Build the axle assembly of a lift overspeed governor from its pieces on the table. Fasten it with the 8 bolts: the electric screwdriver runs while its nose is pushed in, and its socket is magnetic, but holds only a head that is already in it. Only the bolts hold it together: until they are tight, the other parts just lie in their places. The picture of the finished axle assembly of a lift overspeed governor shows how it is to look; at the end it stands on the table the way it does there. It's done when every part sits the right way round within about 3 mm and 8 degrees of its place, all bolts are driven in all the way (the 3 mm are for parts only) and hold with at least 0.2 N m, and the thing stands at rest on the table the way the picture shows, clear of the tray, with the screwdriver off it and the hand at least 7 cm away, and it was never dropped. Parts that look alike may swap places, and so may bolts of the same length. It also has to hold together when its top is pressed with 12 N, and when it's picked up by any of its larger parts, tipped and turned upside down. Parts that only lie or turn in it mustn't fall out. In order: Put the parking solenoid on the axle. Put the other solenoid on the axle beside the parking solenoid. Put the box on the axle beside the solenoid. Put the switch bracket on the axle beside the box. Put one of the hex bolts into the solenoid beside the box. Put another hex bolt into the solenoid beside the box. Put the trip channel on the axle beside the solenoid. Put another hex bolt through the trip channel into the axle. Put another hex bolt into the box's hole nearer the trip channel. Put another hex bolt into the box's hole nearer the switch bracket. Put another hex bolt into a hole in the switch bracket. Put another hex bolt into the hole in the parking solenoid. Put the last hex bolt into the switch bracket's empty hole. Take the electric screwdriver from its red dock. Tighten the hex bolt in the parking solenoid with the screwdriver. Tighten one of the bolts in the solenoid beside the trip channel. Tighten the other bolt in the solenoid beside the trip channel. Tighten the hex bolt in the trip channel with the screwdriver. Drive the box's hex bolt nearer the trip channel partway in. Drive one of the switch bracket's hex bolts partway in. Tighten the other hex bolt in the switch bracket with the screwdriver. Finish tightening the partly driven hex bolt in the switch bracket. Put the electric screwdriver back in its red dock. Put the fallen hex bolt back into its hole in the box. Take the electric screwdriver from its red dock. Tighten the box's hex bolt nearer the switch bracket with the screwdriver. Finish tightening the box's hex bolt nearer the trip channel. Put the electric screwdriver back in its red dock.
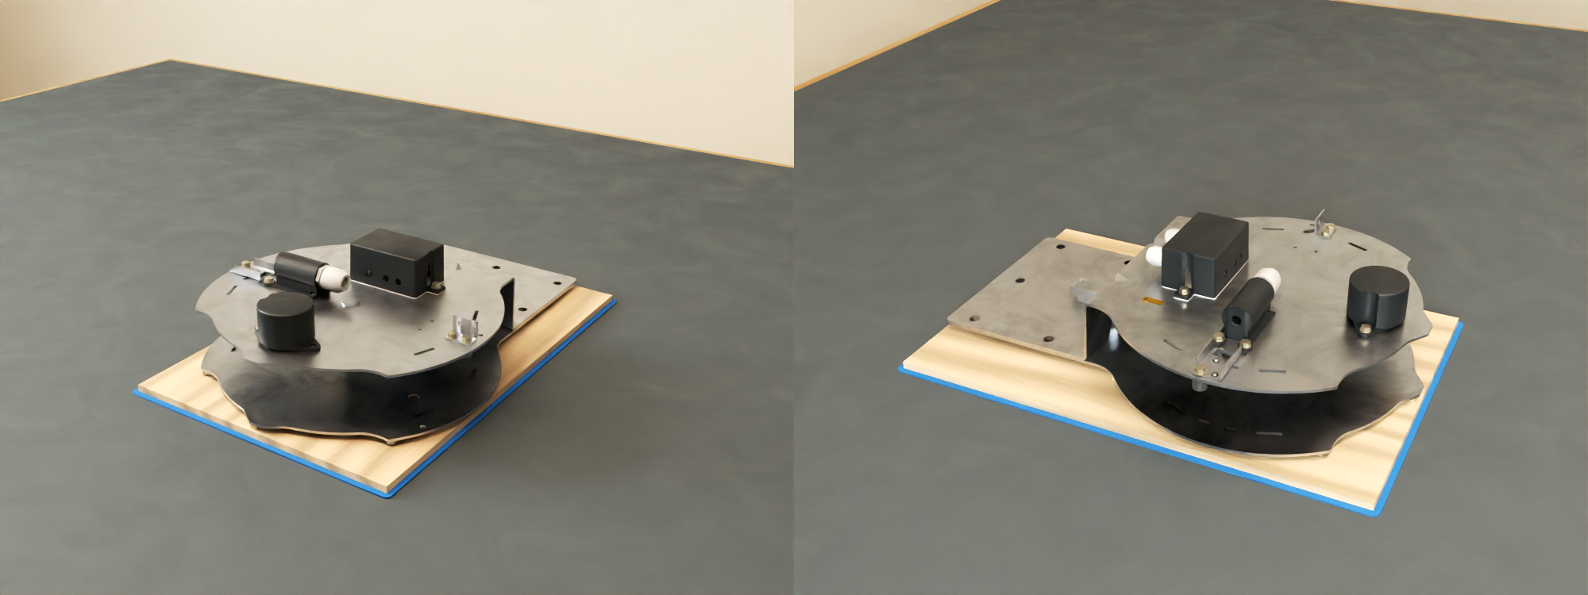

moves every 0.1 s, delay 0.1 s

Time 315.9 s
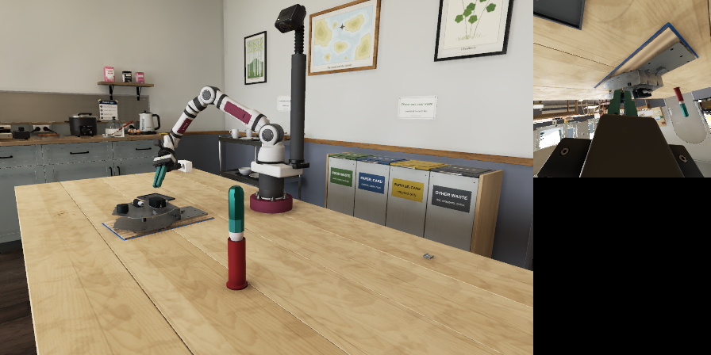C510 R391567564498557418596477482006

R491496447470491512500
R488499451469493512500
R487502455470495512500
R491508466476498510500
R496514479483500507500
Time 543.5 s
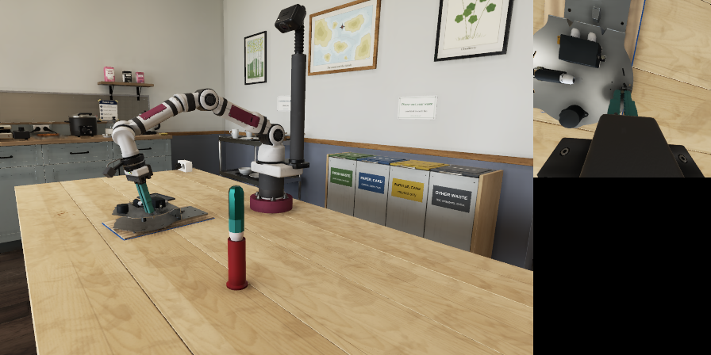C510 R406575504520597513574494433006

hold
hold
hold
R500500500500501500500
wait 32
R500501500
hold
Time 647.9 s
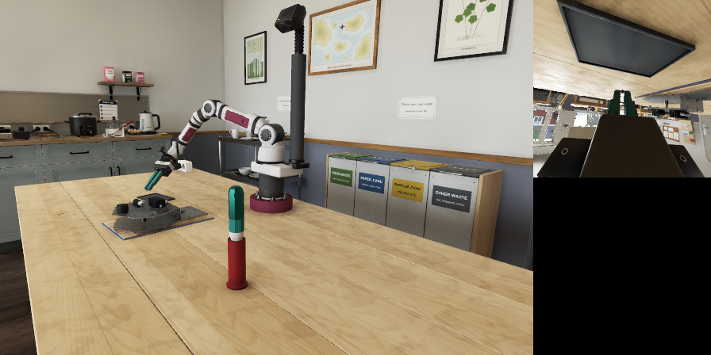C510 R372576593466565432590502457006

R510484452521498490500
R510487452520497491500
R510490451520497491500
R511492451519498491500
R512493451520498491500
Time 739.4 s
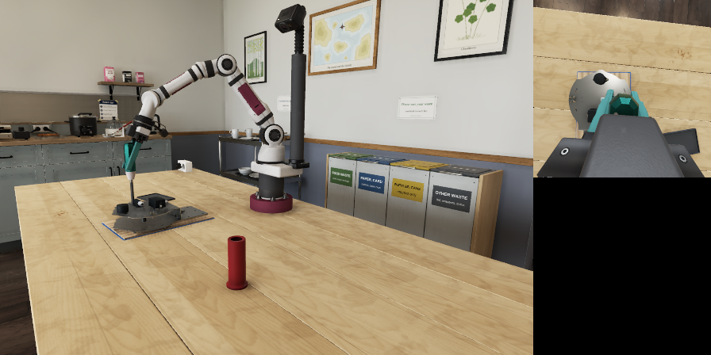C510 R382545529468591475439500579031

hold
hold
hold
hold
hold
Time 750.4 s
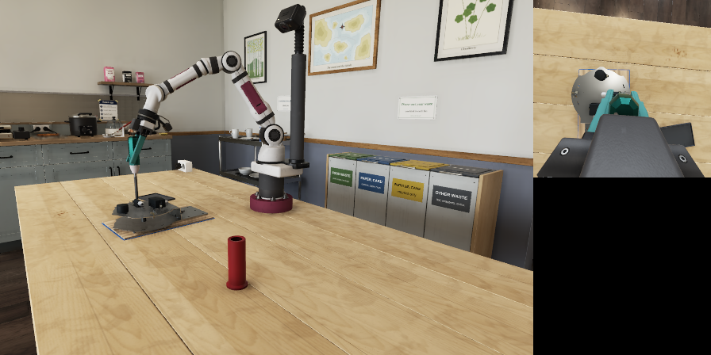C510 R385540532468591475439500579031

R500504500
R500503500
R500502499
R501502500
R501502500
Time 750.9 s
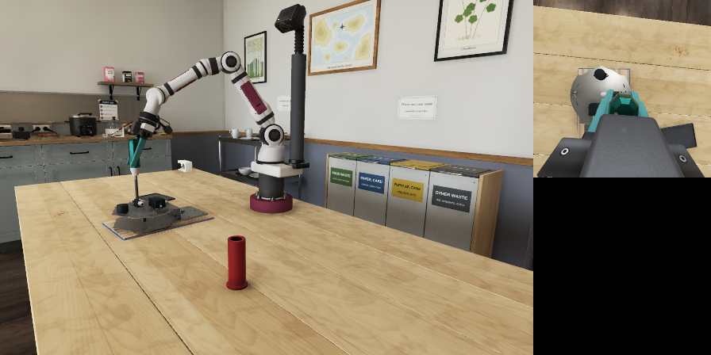C510 R385543531468591475439500579031

R500502500
R499503500
R499504500
R500504500
R500505499
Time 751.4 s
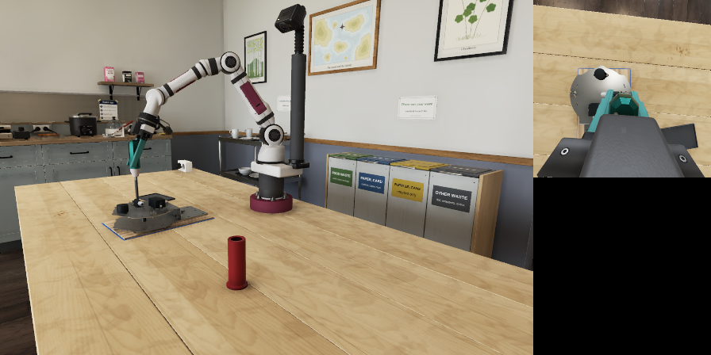C510 R385543531468591475439500579031

R500505499
hold
hold
R500503500
hold
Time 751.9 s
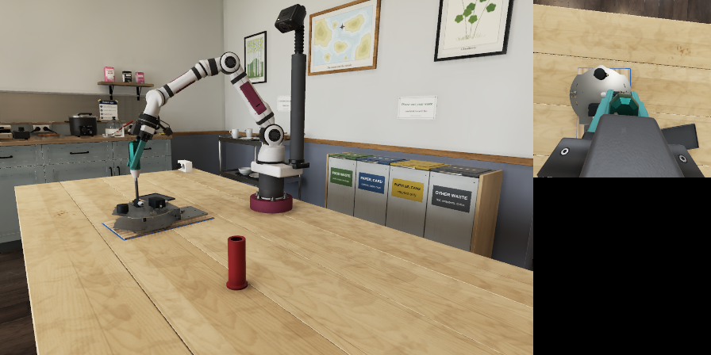C510 R385544531468591475439500579031

hold
hold
hold
hold
hold
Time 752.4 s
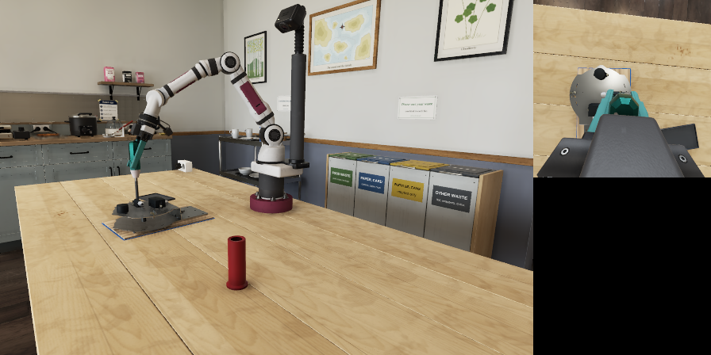C510 R385544531468591475439500579031

R500503500
hold
R500503500
hold
hold
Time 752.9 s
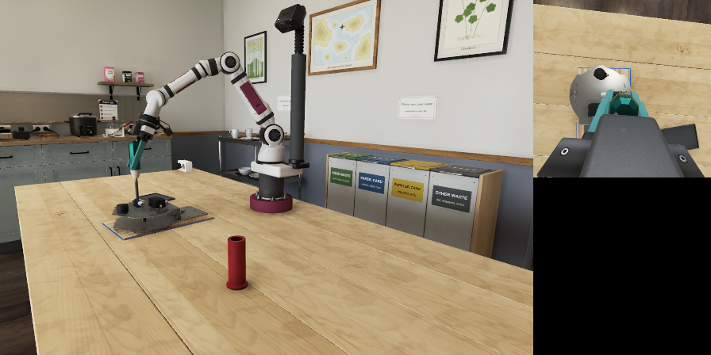C510 R385544531468591475439500579031

R499503500
hold
R500503500
hold
hold
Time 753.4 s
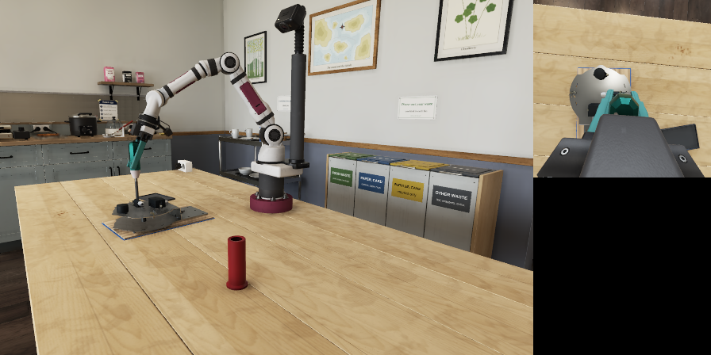C510 R385545531468591475439500579031

hold
hold
hold
hold
hold
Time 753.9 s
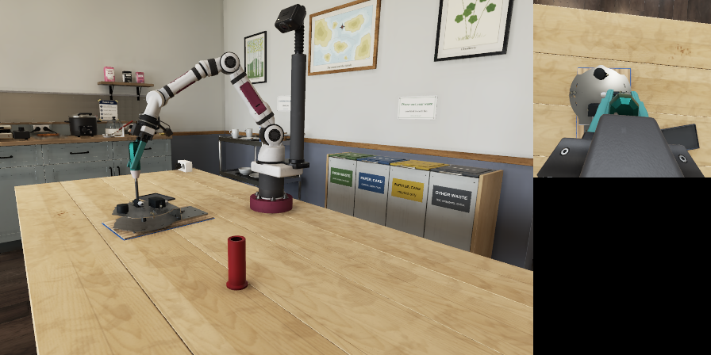C510 R385545531468591475439500579031

R500503500
hold
hold
R500503500
hold
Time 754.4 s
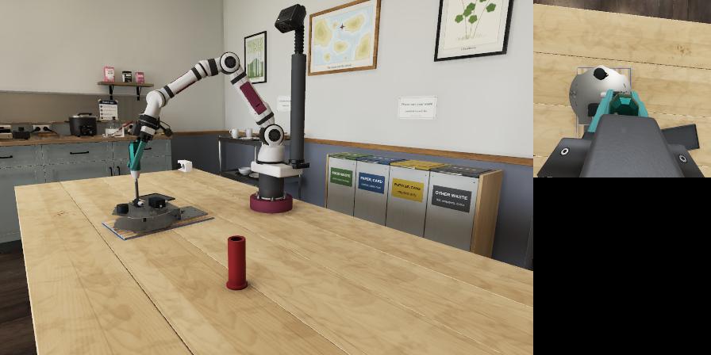C510 R385545531468591475439500579031

R500504500
hold
hold
R499503500
hold
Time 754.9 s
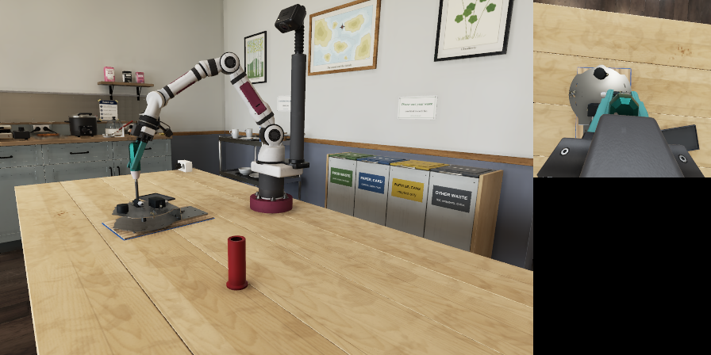C510 R386545531468591475438500578031

hold
hold
hold
hold
hold
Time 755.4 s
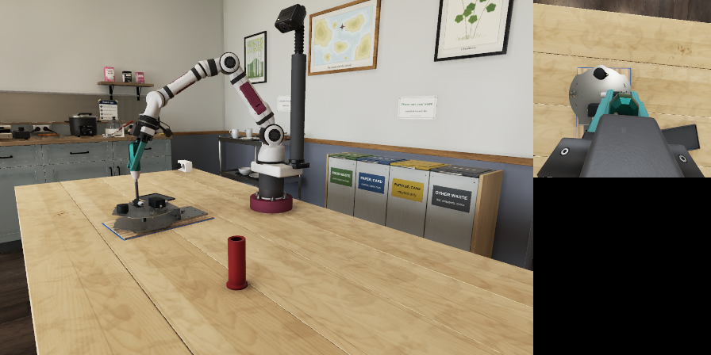C510 R385545531468591475439500579031

hold
hold
hold
hold
hold
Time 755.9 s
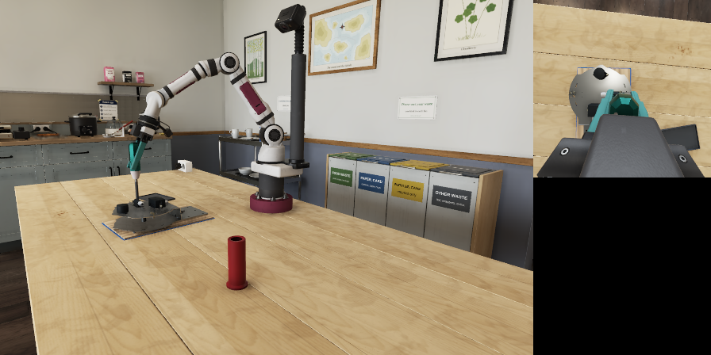C510 R385545531468591475439500579031

hold
hold
hold
hold
R500502500
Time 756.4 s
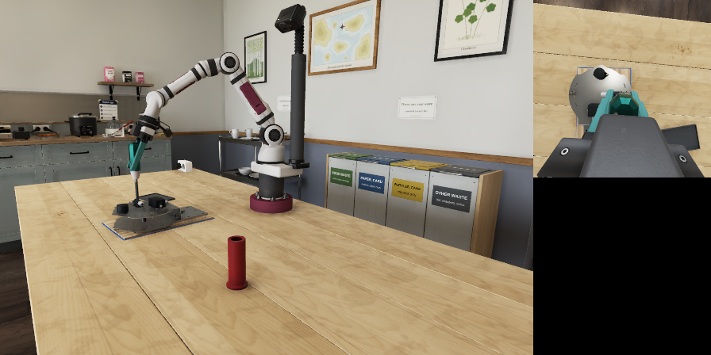C510 R385545531468591475439500579031

R500498500
R500493500
R500487501
R499481502
R495485504
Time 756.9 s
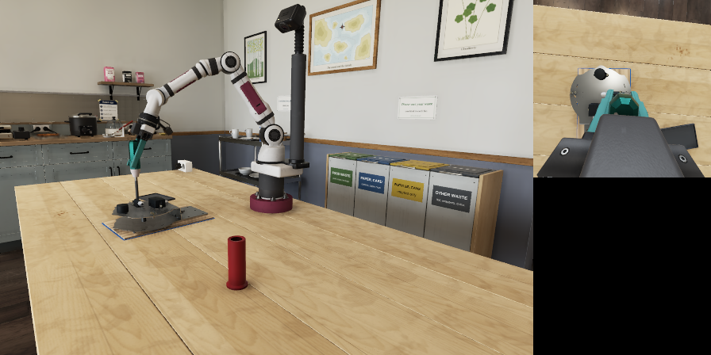C510 R385542531468591475439500579031

R490491507
R485498511
R483501513
R489504509
R496504504
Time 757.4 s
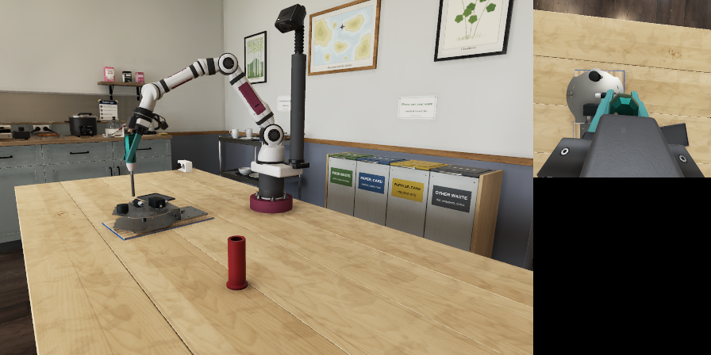C510 R380539536468591475439500579031

R500503501
hold
hold
hold
hold
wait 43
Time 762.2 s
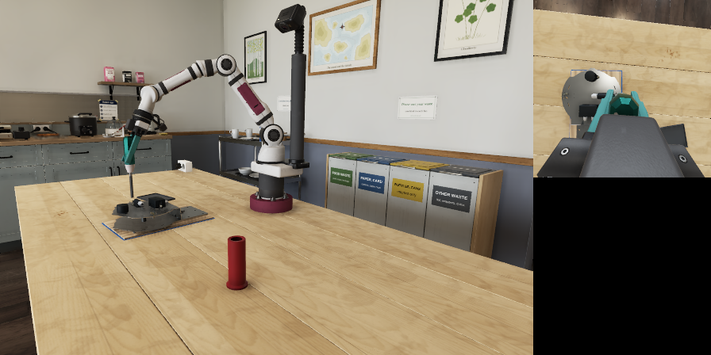C510 R379540537468591475439500579031

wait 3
R500501500
R500502500
R500503500
R500504501
R500503501
R501502500
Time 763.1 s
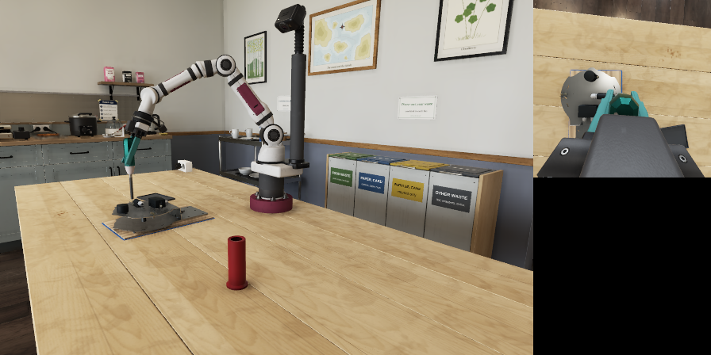C510 R379542537468591475439500579031

R501502500
R500502500
R500502501
R501502501
R501502500
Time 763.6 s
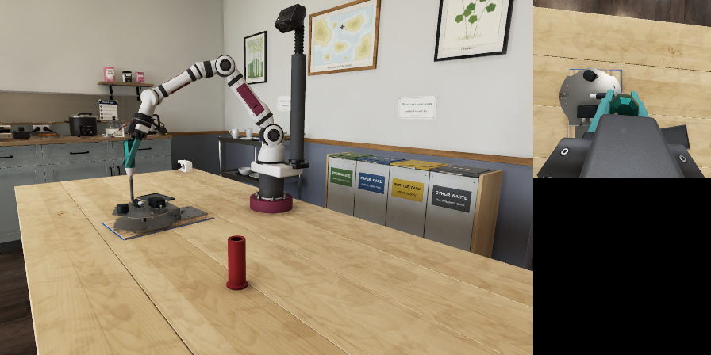C510 R379543537468591475439500579031

R500502500
hold
R500502500
hold
hold
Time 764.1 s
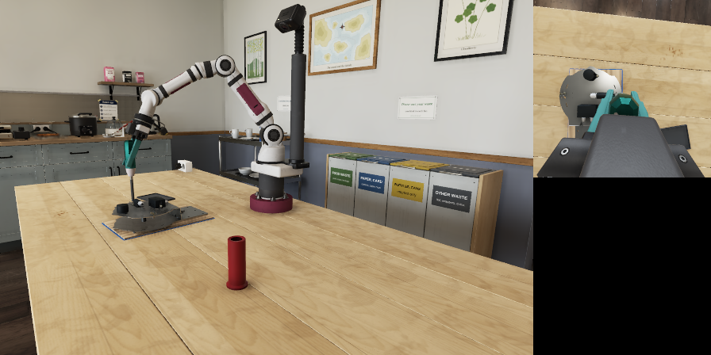C510 R379544537468591475439500579031

R500500500
R500499500
R500499500
R500498501
hold
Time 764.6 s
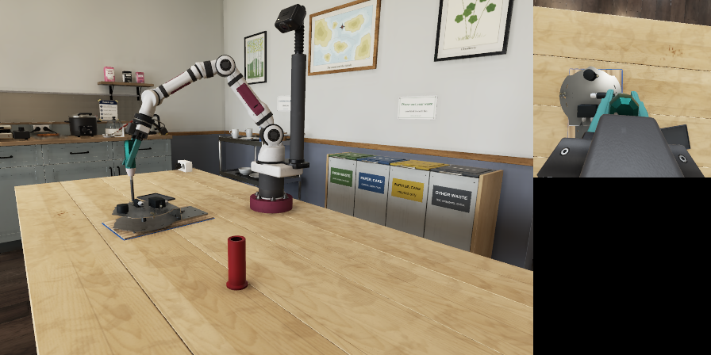C510 R379544537468591475439500579031

R500497500
hold
R500499500
hold
hold
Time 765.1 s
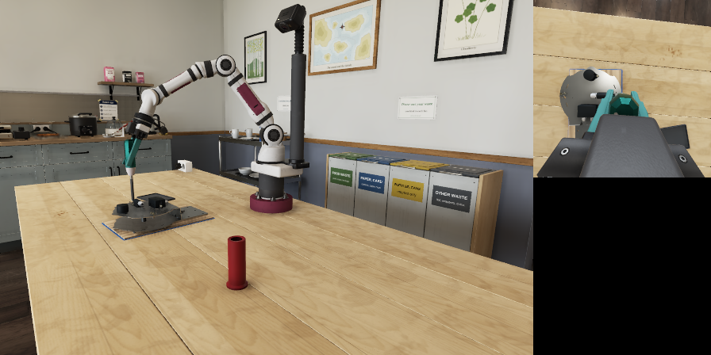C510 R379543537468591475439500579031

R500499500
hold
hold
hold
hold
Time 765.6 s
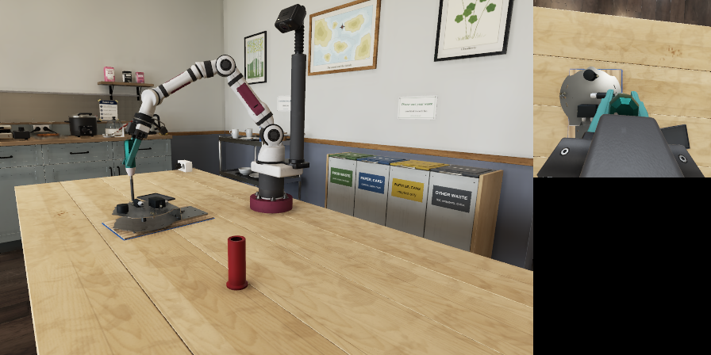C510 R379543537468591475439500579031

hold
hold
hold
hold
hold
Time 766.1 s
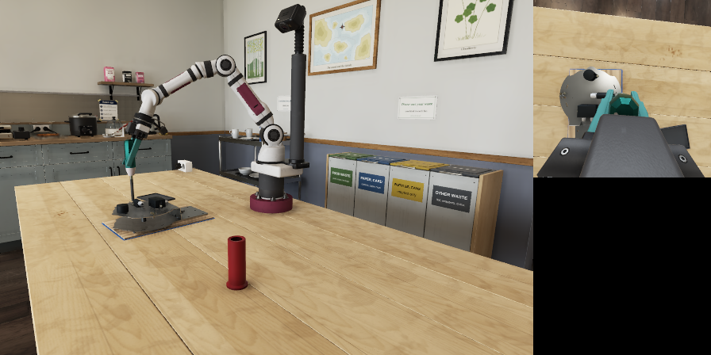C510 R379543537468591475439500579031

hold
hold
hold
hold
R501499500
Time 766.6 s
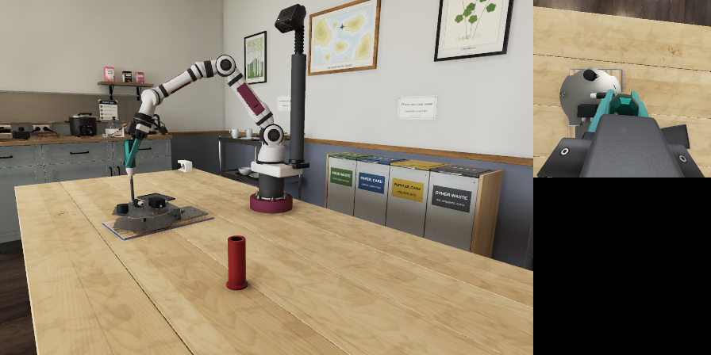C510 R379543537468591475439500579031

hold
hold
hold
hold
hold
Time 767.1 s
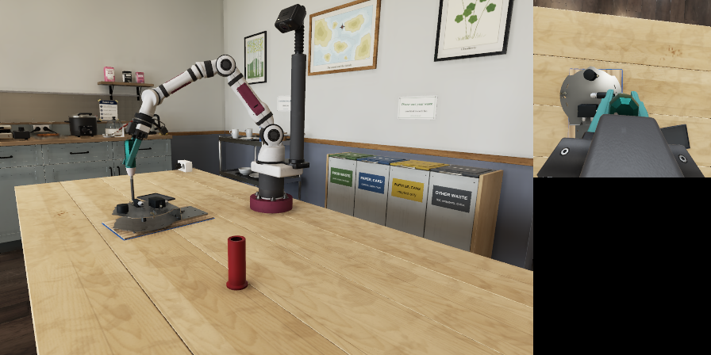C510 R379543537468591475439500579031

hold
hold
hold
hold
hold
R500500501
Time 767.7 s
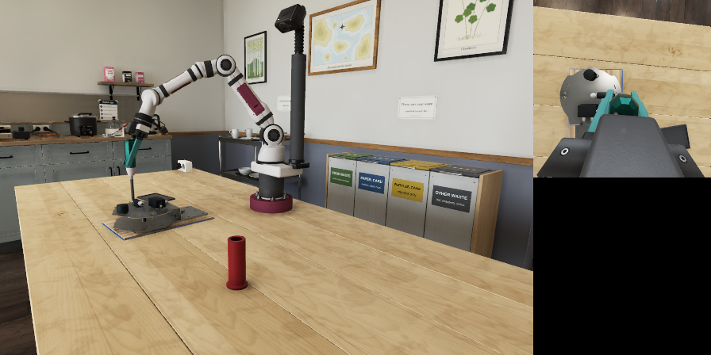C510 R379543537468591475439500579031

R500501501
R500502500
R500502500
R500503500
R500504500
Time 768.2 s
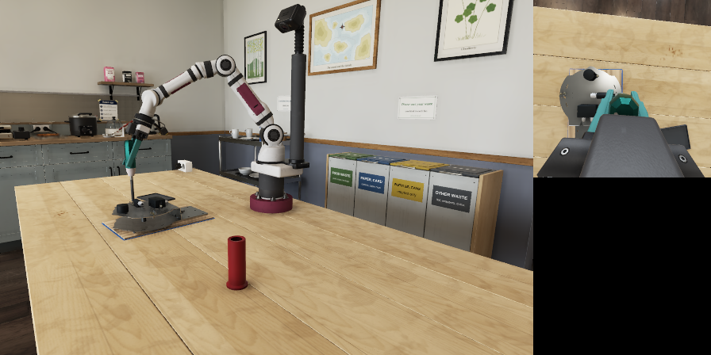C510 R379544537468591475439500579031

R500504500
hold
hold
hold
hold
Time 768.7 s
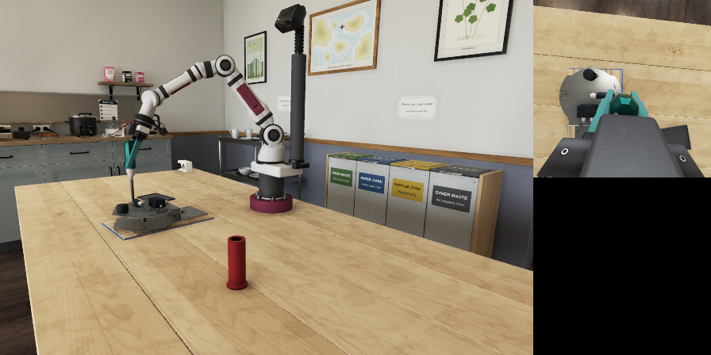C510 R379544537468591475439500579031

R500503500
hold
R500504500
hold
R500503500
